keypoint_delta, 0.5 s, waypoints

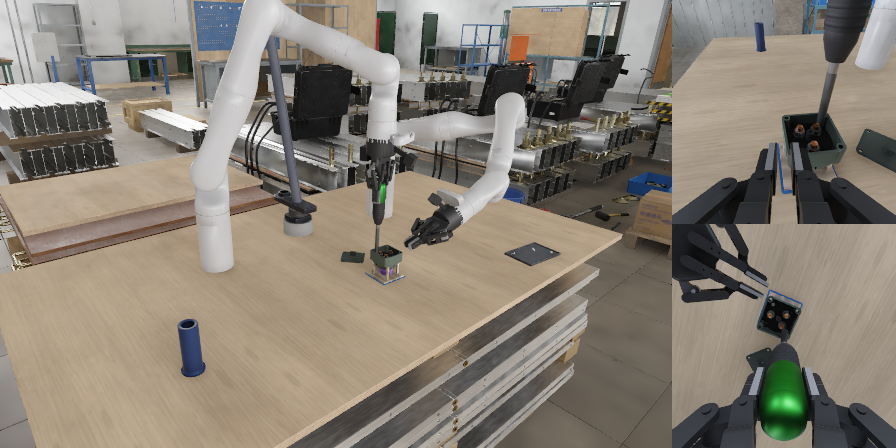R 120 401 1184, 1 100 -1, -51 0 -86, 32. L 221 542 1183, -81 37 -46, -50 0 87, 12. Camera 645, 0 38 92, 100 -1 0

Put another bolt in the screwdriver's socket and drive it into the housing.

R500510500495500492505500508 L484508492500500500500500500
